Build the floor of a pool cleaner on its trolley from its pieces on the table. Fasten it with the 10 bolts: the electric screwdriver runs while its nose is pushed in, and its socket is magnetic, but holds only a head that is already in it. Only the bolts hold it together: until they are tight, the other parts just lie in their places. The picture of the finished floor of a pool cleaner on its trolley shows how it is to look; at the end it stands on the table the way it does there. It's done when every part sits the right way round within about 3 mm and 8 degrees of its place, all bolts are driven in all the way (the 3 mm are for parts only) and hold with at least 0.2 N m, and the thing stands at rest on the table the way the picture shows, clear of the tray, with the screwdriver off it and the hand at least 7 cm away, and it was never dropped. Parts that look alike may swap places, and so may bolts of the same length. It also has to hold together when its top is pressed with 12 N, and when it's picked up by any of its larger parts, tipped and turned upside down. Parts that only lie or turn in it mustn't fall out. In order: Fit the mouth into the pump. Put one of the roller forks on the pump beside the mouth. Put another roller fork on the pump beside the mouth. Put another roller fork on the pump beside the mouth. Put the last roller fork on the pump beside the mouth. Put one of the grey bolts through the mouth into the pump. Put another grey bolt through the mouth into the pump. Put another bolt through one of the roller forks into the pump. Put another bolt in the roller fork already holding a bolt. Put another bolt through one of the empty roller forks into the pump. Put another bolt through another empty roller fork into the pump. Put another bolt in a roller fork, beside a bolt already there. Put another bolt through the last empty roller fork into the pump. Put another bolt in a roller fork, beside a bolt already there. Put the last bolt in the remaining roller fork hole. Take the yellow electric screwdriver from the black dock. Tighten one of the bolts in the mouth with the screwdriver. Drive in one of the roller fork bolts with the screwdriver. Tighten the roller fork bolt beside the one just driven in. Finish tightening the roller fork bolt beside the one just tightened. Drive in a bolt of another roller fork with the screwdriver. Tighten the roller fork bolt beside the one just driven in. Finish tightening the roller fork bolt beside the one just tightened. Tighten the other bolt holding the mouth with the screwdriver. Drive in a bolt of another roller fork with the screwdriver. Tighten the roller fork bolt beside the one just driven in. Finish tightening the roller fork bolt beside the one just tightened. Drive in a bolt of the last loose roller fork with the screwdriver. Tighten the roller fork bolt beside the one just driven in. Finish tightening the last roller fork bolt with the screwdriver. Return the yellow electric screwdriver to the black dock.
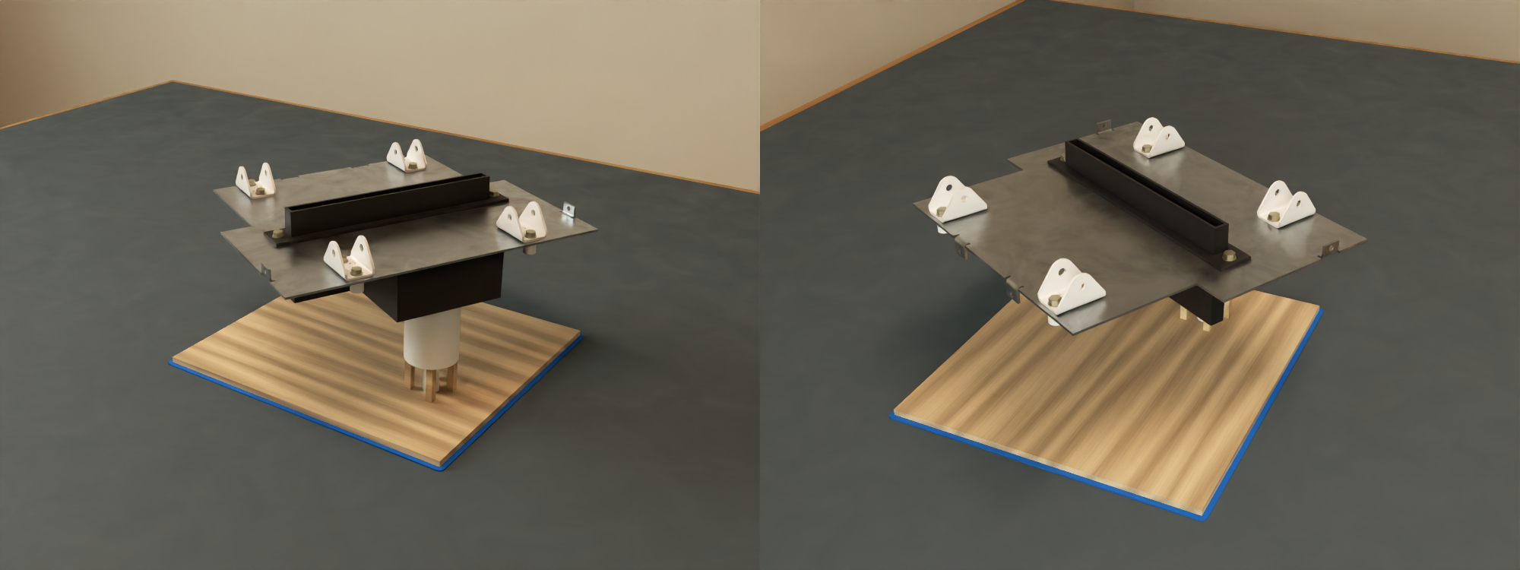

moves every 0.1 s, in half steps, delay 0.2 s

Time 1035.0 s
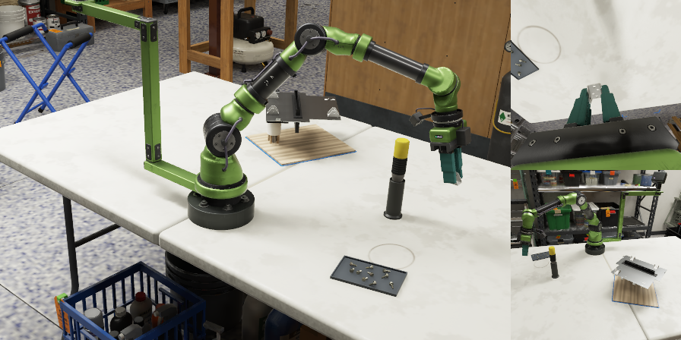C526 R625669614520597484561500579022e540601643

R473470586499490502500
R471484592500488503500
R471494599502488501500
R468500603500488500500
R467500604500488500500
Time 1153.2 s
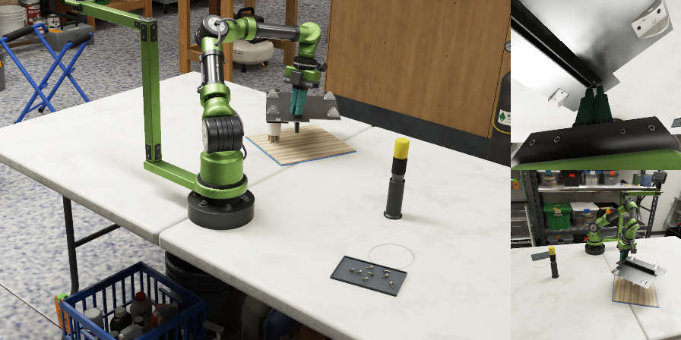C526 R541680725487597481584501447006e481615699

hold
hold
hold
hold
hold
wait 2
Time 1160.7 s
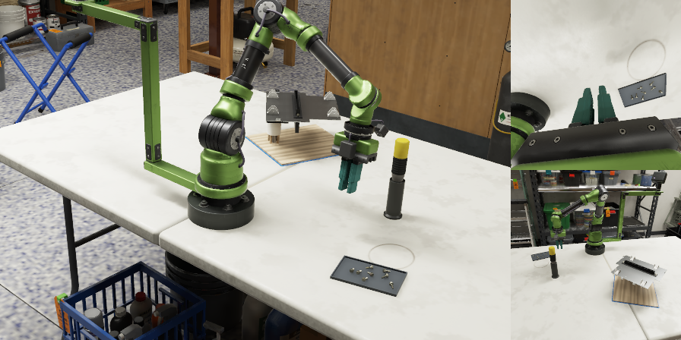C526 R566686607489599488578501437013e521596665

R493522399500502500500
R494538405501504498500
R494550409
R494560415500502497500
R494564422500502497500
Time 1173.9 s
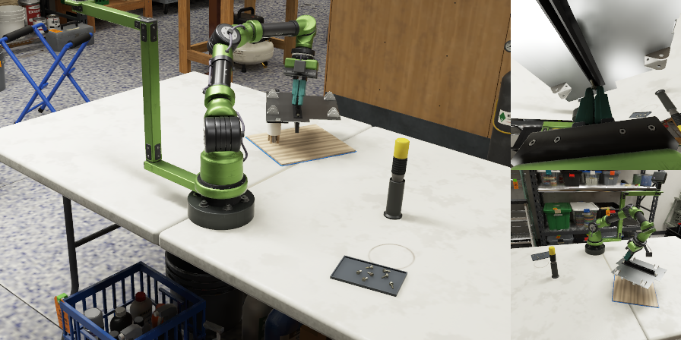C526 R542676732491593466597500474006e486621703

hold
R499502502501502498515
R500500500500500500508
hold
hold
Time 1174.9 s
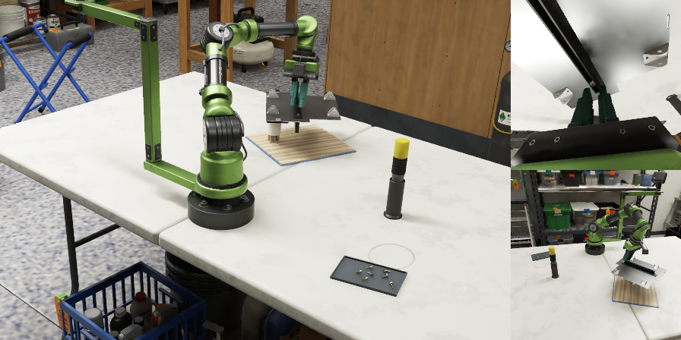C526 R542676732493596472597500475014e484620702

R502496504503470500500
R500498503501484498500
R502498501501494498500
hold
hold
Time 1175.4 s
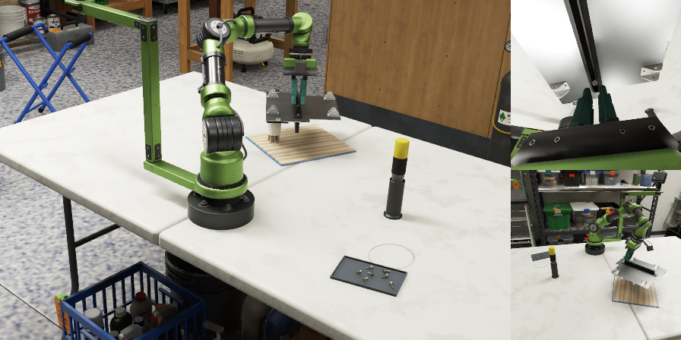C526 R543675733500596474600500499014e482617700

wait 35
R500500500500498500500
R501500498500488500500
R503502500500478500500
R504502501500470500500
R504502501499466502500
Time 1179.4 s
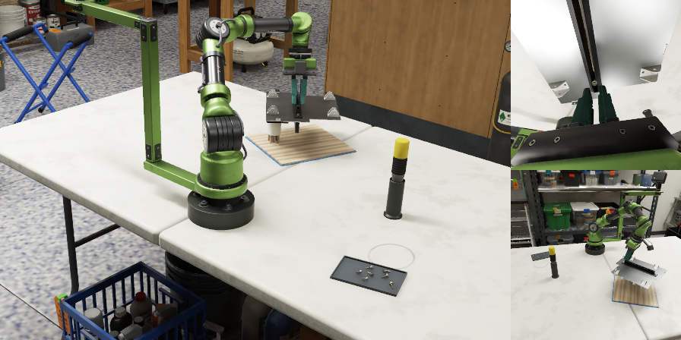C526 R543675733502597474600500507014e481616700

R503502500500466500500
R504502501500468500500
R503502502500468500500
R504502501500470500500
R502506501500480500500e501486488
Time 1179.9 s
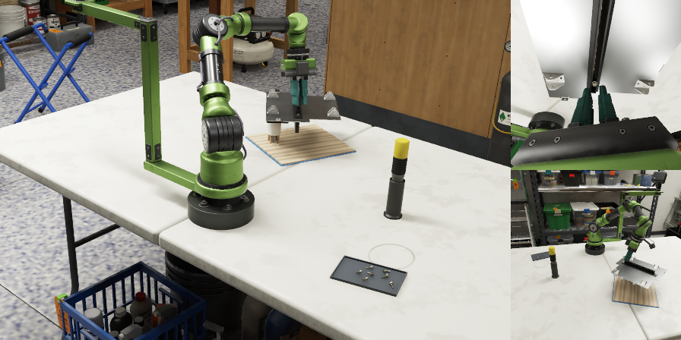C526 R544676733509596475594500534014e480613697

R500508500500492500500
hold
R500502500
hold
hold
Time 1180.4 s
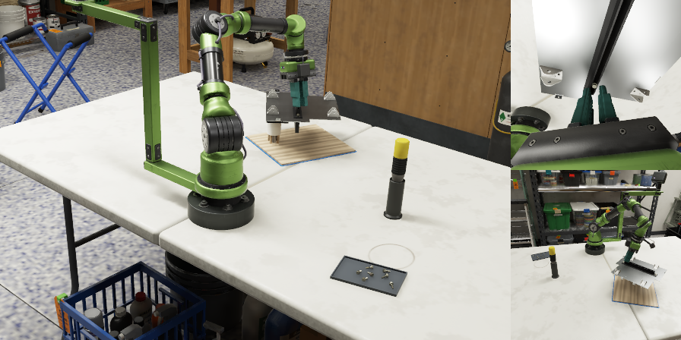C526 R545677733512596476589500545014e480612696

hold
hold
hold
hold
R499498502498500499500
R499498502495502497486
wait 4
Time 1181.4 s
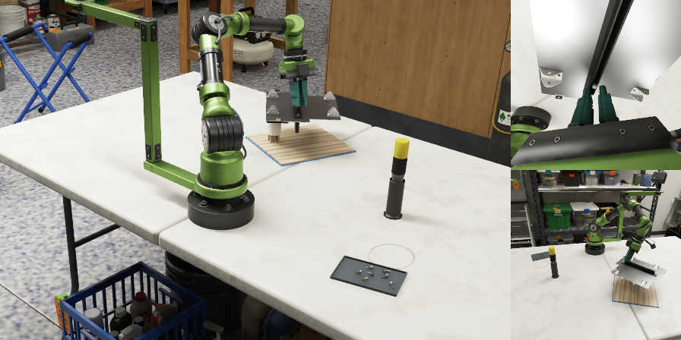C526 R545677734513596474590500544006e480613696

hold
hold
hold
hold
hold
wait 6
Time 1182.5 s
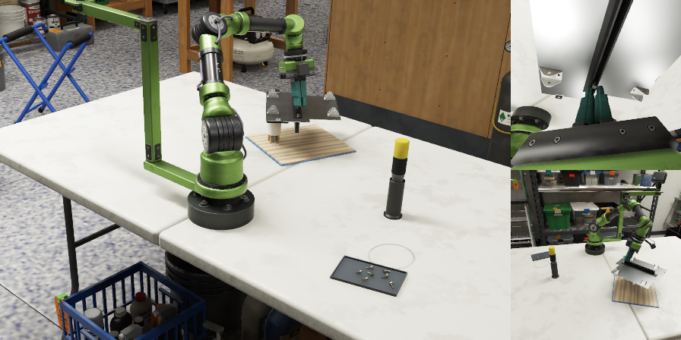C526 R545676734513596474590500544006e480613696

hold
hold
R498490499
R498472499499498502500
R496454499500484500500e506470475
R486446500502464501500e505448452
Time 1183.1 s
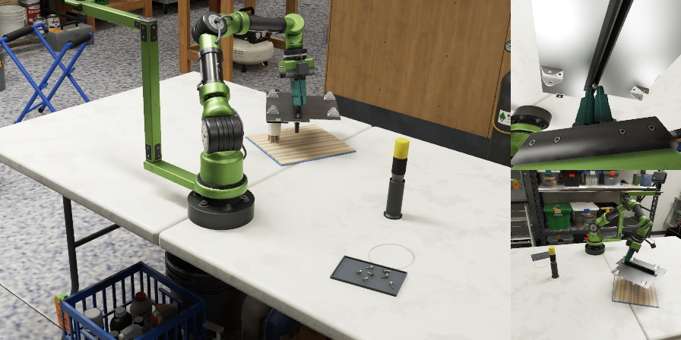C526 R544673733513596474589500546006e480612696

R477448501502450501500e508436434
R477454501502444501500e517438428
R476468503502442501500e523446430
R476488503500442503500e527456435
R476508503500442503500e528464444
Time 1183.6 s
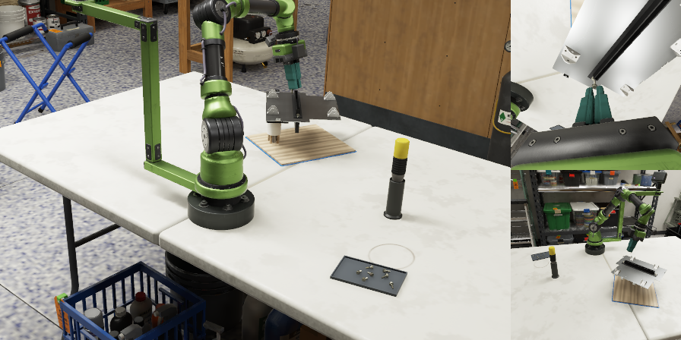C526 R539662734521596483562500579006e483597679

R476528503502442501500e525472451
R475542504502444501500
R475548504502448501500
R480546503500460503500
R487542501499476502500
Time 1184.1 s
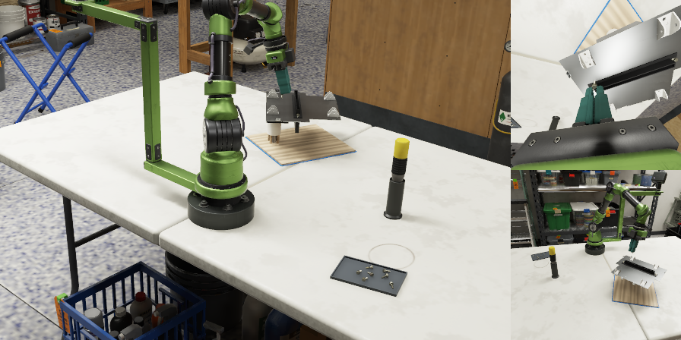C526 R532671735525597498510500600006e488590668

R496536499500488500500
R498528499
R500518500
hold
hold
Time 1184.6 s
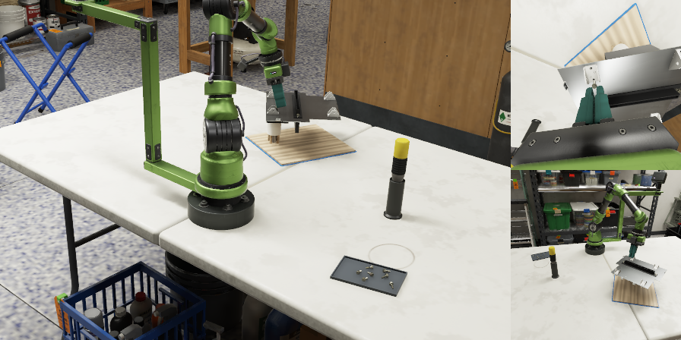C526 R531678735525597500501500600006e488591669

hold
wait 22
R501502498499500502500
R503502500498502503500
hold
hold
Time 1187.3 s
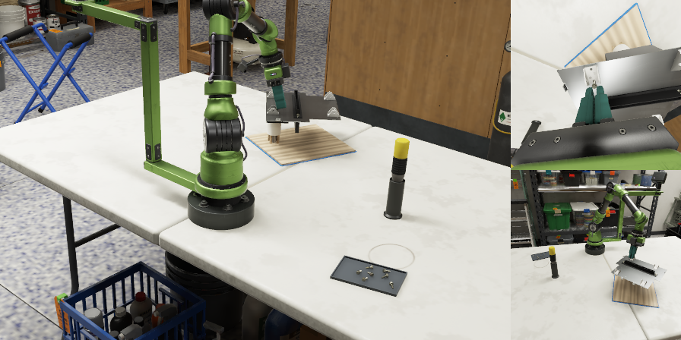C526 R531678735524597499502501600006e489591670

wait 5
R498500499
hold
R500500497
hold
hold
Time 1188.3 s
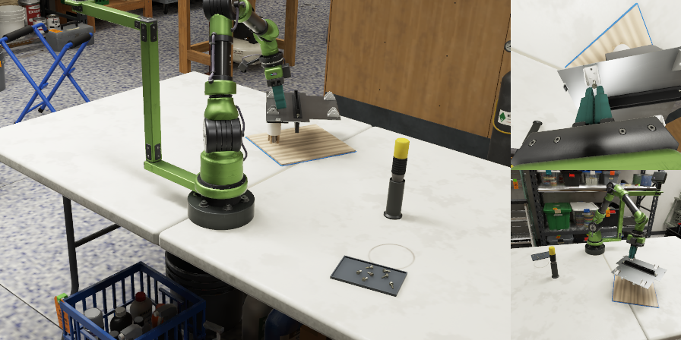C526 R531678734524597498503501600006e489591670

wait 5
R500504500
R500508500
R500508500
hold
hold
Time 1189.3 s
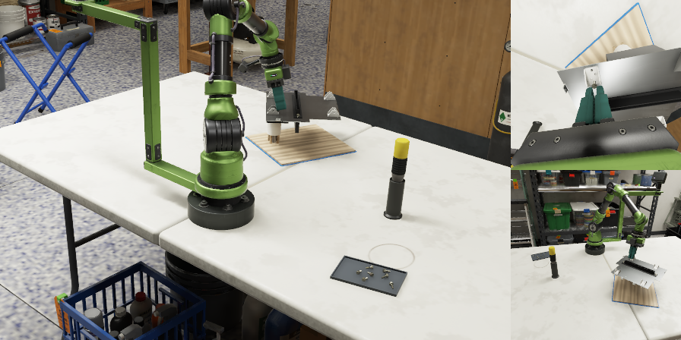C526 R531679734523597498503501600006e489591670

hold
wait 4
R500500500500500497500
R500500500498500496514
R500500500498500496504
hold
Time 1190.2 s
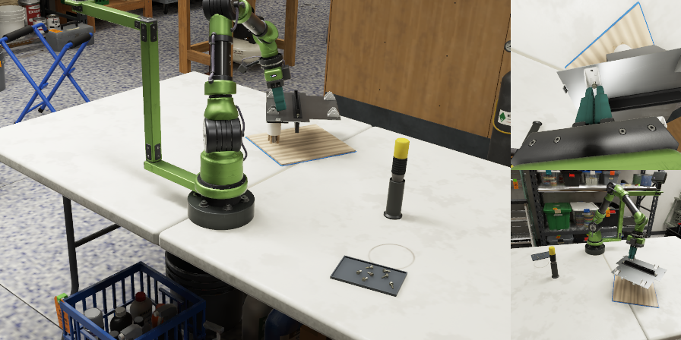C526 R531680734525597498502502600006e488591671

hold
hold
hold
hold
hold
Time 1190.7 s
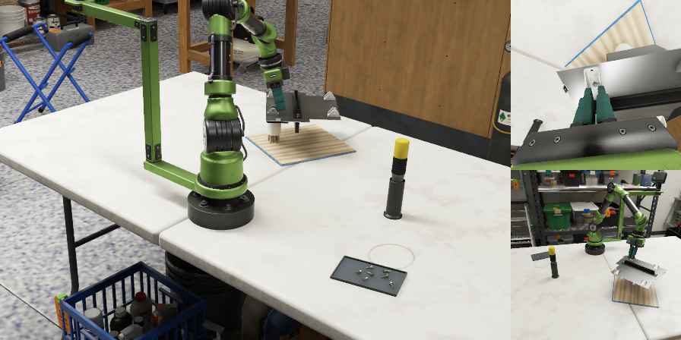C526 R531680734526597498503502600010e488591671

hold
hold
hold
hold
hold
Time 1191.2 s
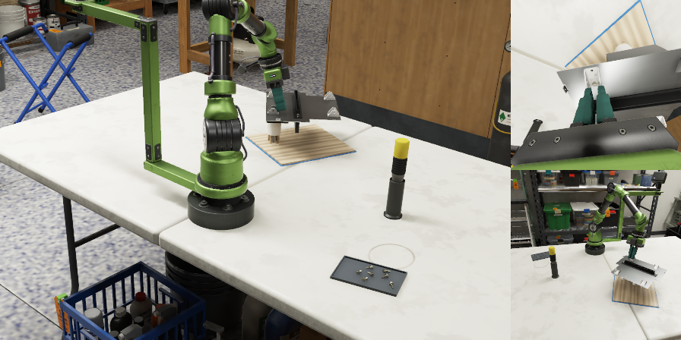C526 R531679734526597498503502600010e488591671

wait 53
R503496500
R510480497
R519464484500506500503
R525464451502518501500
R530472421500530503500
R533480406500538503500
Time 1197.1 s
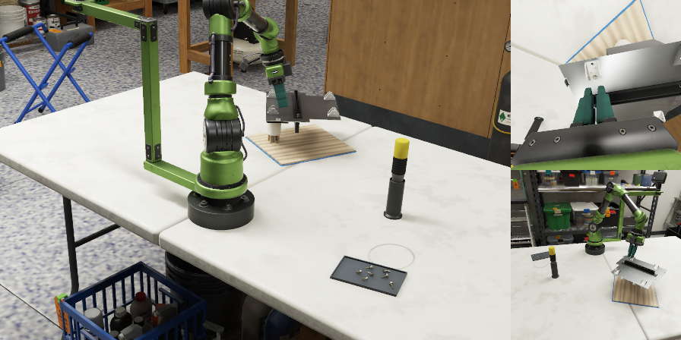C526 R535674730525597497508501600010e489589666

R534486401499540502500
R532496397499540502500
R533504396500540503500
R534512397500540503500
R534518397500540500500
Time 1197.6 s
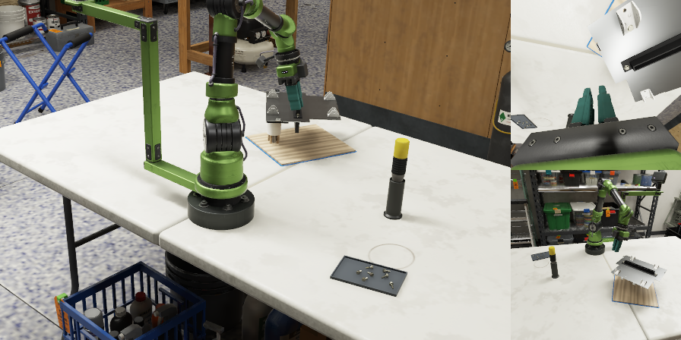C526 R543671706521597490539501592013e494585649

R532520397500540500500
R532520397500538503500
R533520398500538503500
R532520400502540501500
R531520402502540501500
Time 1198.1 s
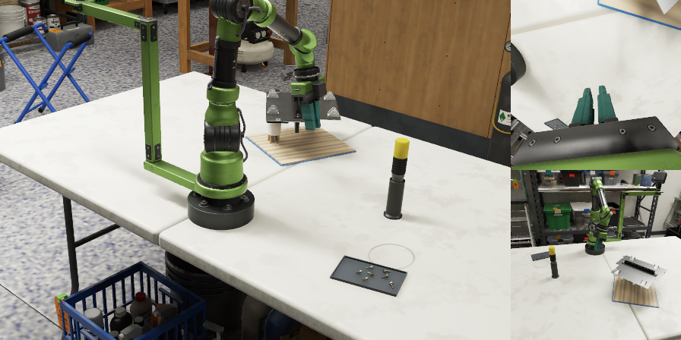C526 R553676676514598484572501569013e496584637

R529518401500538500500
R531518399500538500500
R532520397502540501500
R533520398502540501500
R531520399501538498500
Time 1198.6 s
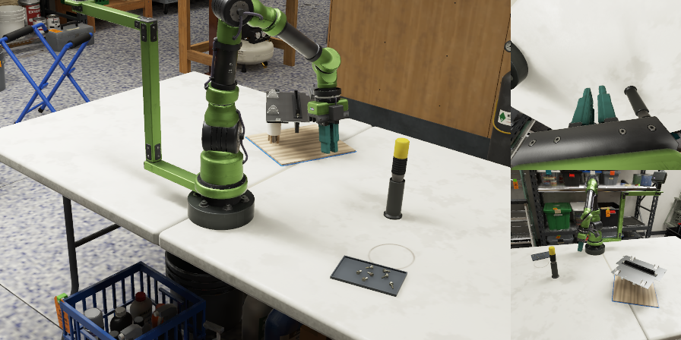C526 R561681652507598482591501542013e497584636

R524522397501538498500
R519526398501538498500
R514528397500538500500
R509530398500538500500
R502532398501538498500
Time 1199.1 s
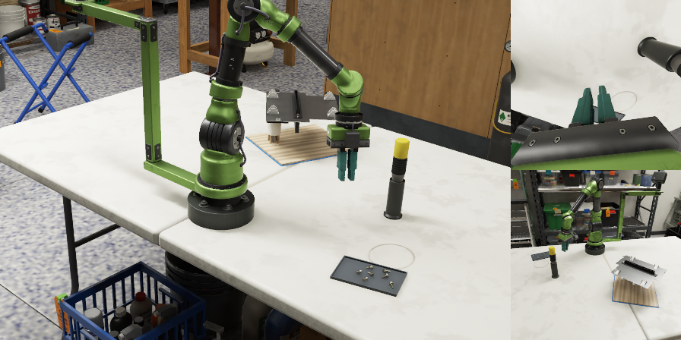C526 R568687624500598482600501507013e508587651

R497532397501540498500
R494532398501540498500
R492532398501538498500
R494532398501538498500
R496530399501540498500
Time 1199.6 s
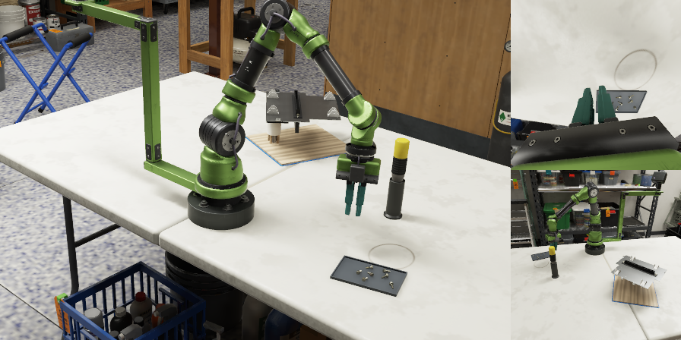C526 R568697594494599485594501467013e529595649

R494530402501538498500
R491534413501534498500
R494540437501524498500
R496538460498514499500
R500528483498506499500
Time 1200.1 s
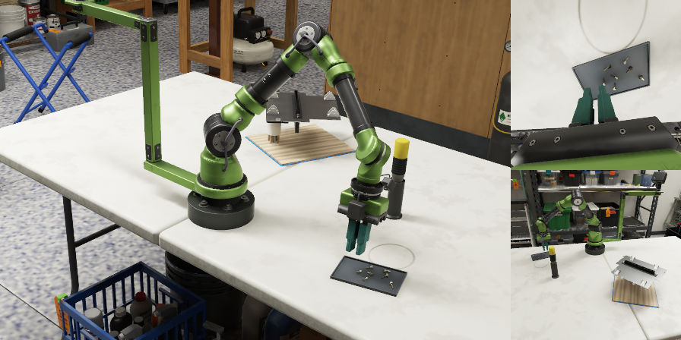C526 R567705571491599490580501440013e545606635

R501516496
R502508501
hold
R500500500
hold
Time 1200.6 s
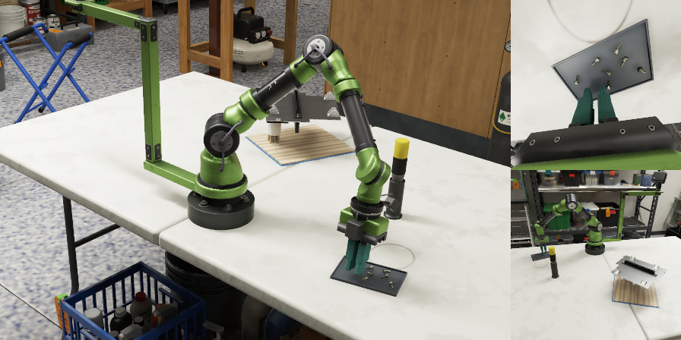C526 R567711568491599490578501437013e548609633

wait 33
R500496500501504498540
R502488501502510497540
R506480502506522495540
R509476504509536491540
R507476505511546488540
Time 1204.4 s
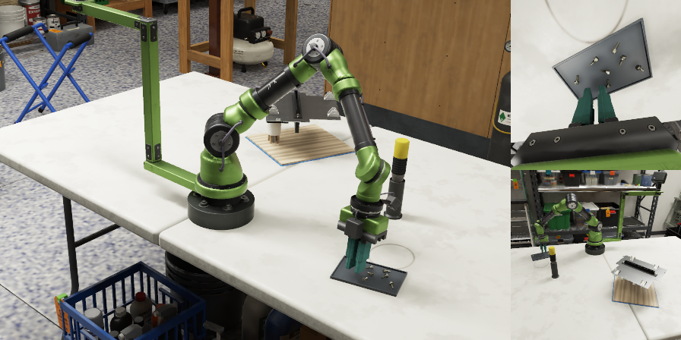C526 R568708568493600494570500428021e547608632

R508476506510550485540
R509476504509550484537
R509476504507550483500
R510478503506550482500
R512478504503550482500
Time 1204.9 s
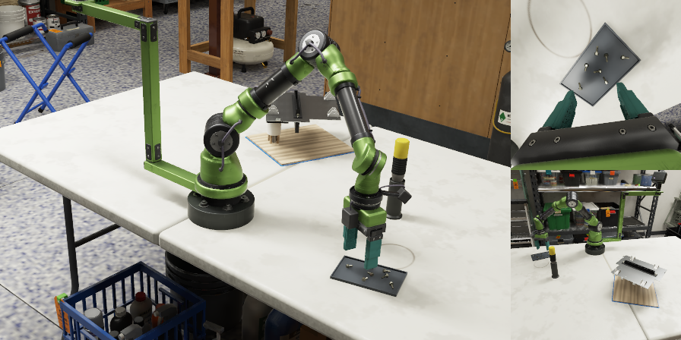C526 R570701570506600502530500405080e544605632

R513478502503550482500
R513480502501548481500
R512486501499544484500
R509502501500532490500
R504514501499518494500
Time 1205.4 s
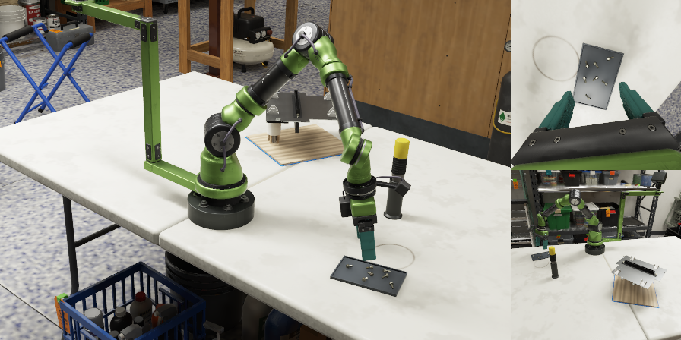C526 R573696570522598497487500401080e541602636

R502514501
R502508501
R500504500500500500500
hold
hold
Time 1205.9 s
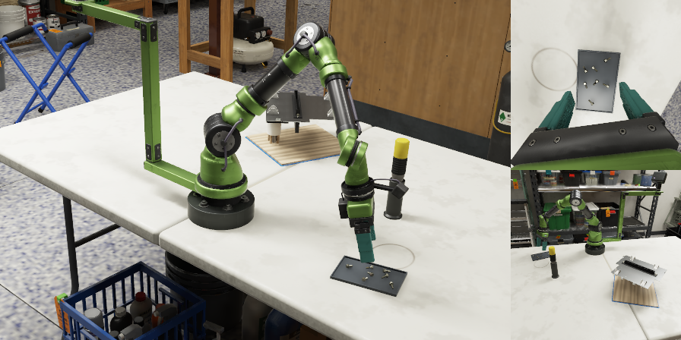C526 R574699570523597496482500402080e543603637

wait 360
R498500499500494503460
R496502495500480510460
R493506493498468516460
R491508489497458522500
R490508486494450525500
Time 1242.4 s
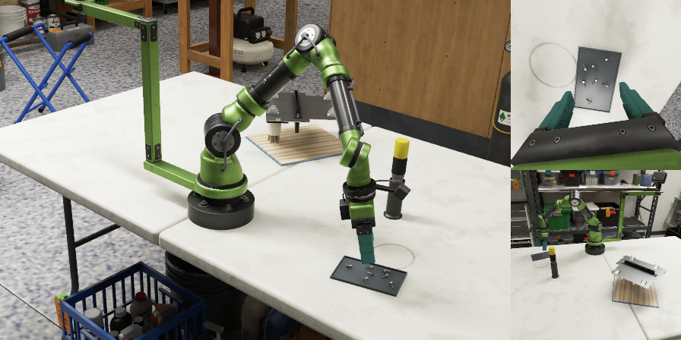C526 R573700569517598498495499400080e544604635

R490508483491448526460
R490510483488448523462
R490512483487448522500
R492512484487448522500
R493512483482448522500
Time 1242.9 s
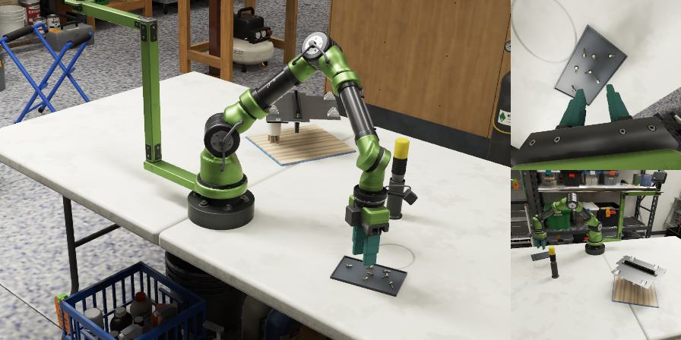C526 R570702565497600492542494410023e547608634

R494516484483456517500
R497528490487468511500
R499532494494482505500
R500526497
R498514499
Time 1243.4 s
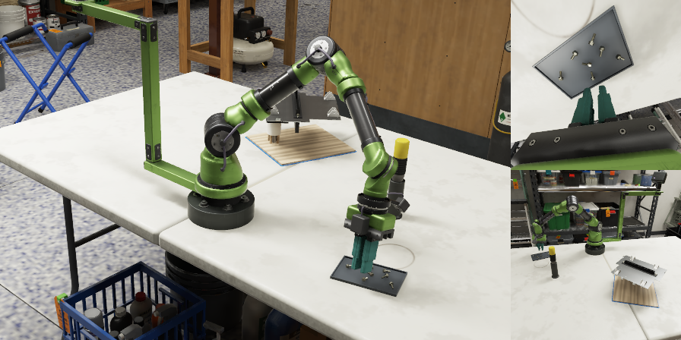C526 R569708562489597478572492431013e550611636

R500506500500500500500
R500502500
hold
hold
hold
hold
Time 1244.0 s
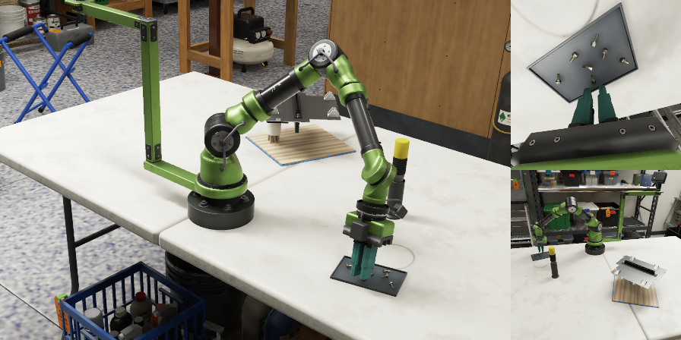C526 R569710562489597477572492431013e551612635

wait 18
R500504500499498502500
R501510498499494502500
R501514498499494502500
R500514500
R500512500
R500506500
hold
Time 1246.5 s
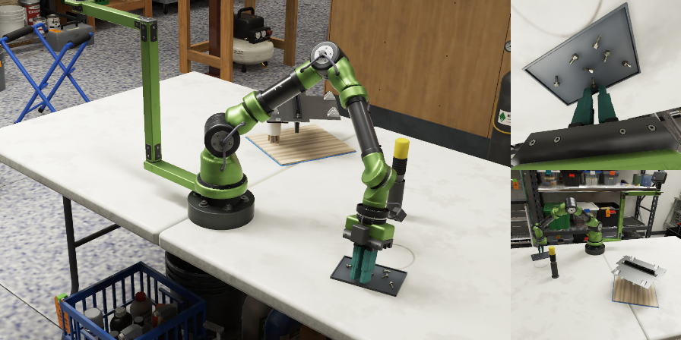C526 R569713561489596476574492433013e552614635

R500500500500498500487
hold
hold
hold
hold
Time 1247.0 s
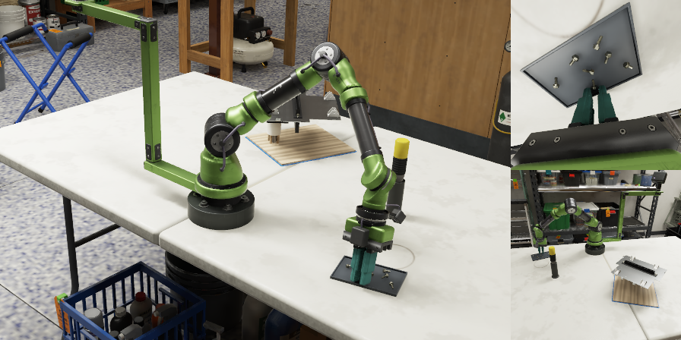C526 R569713561489596476575492434008e552614635

hold
hold
hold
hold
hold
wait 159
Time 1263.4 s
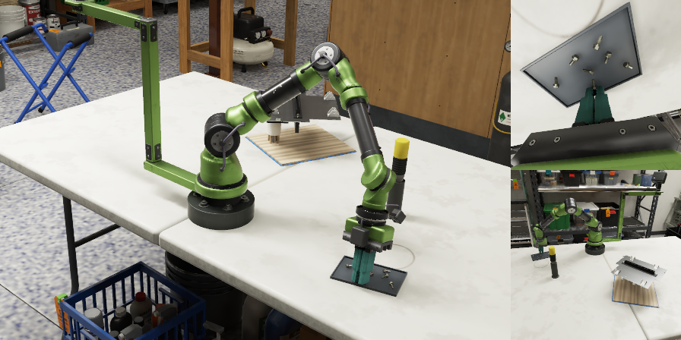C526 R569713561489596476575492434006e552614635

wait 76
R499486502
R500466503
R503446517504490501500
R502436536512472501500
R500432554515458503500
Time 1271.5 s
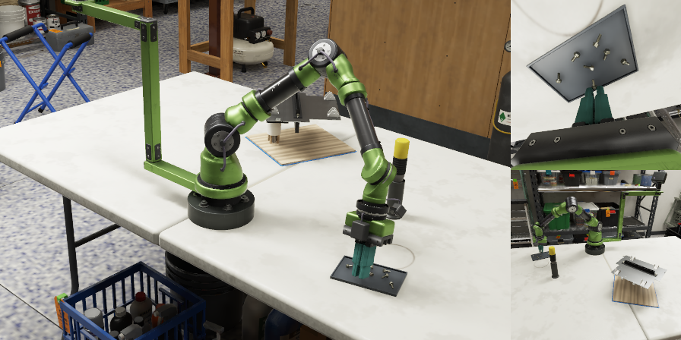C526 R569705564490597478578494438006e549610637

R500434569518450506500
R500436576519446508500
R500442576520444510500
R501452582519442508500
R500466589518442506500
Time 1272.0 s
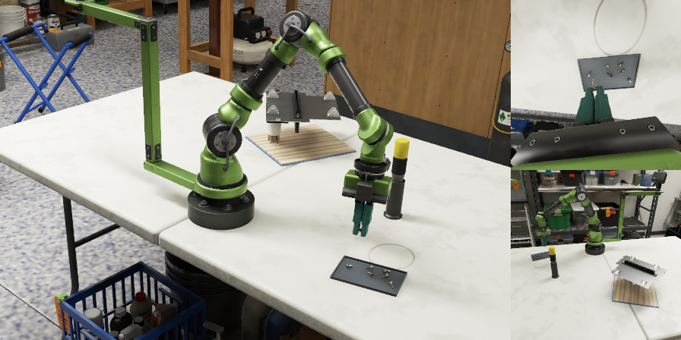C526 R569688582492599490598506481006e531595641

R500480596519444504500
R499492600520444502500
R500498603520444500500
R500500603518444496500
R502500604518444496500
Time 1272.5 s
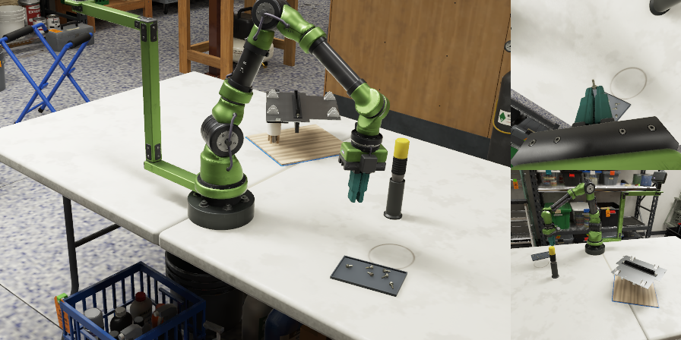C526 R569684606493600501595507530006e516588641

R502500604517442493500
R500500603519444494500
R499500605519444494500
R499498605520444492500
R497496604518446488500
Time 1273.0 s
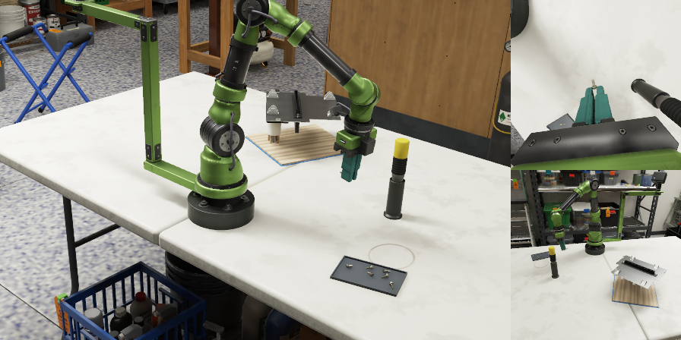C526 R568684637494599516563492577006e508586641

R491490599518446486500
R485482597516446484500
R480476596517446483500
R479474595516446482500
R477474597517446480500
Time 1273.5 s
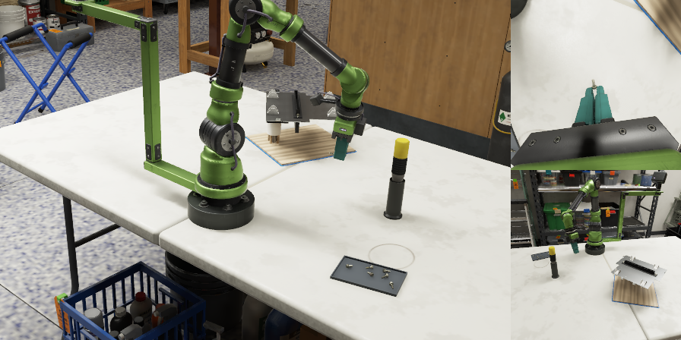C526 R564680663496596528515472595006e501584640

R476474599515446479500
R476474599516448477500
R476474599517448476500
R477474597516448474500
R479474595514450473500
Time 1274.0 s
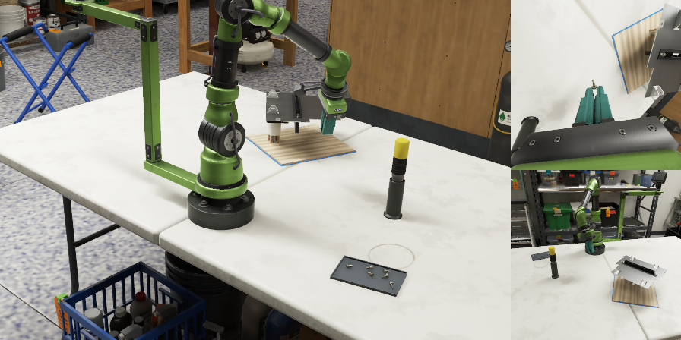C526 R558674687498592540467462586006e496584638

R479474595513450472500
R479474595514450470500
R480476596515452469500
R480480596517454470500
R479488595515454469500
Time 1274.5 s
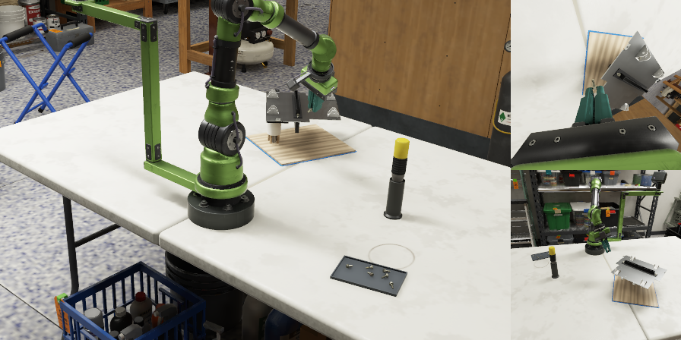C526 R552667713500586551423468555006e496584641

R477498594514452466500
R478508593514454466500
R480514589514458466500
R484522574514466470500
R490528552511476478500
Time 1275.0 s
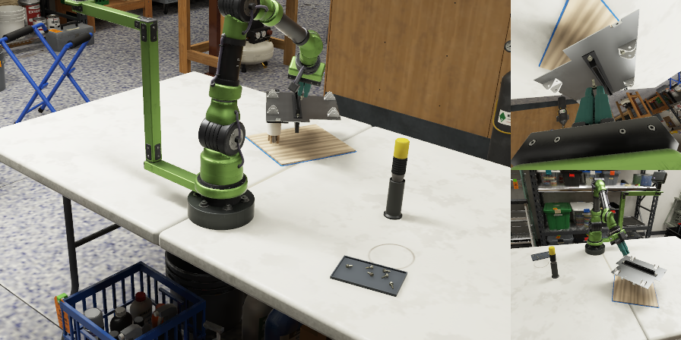C526 R545667738501578562401490514006e501585650

R495528528507486487500
R497524510
R500516503
hold
R501502498
